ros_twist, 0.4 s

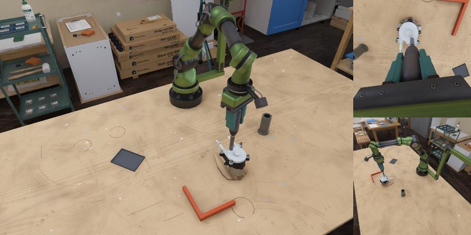R 477 -61 238, 0 0 -100, 27 -96 0, 32. Camera 960 -464 783, -70 30 -65, 42 90 -4

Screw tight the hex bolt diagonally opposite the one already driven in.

twist: {linear: {x: -0.044, y: -0.056, z: -0.018}, angular: {x: 0.00, y: 0.00, z: 0.00}}
gripper: {position: 0.000}
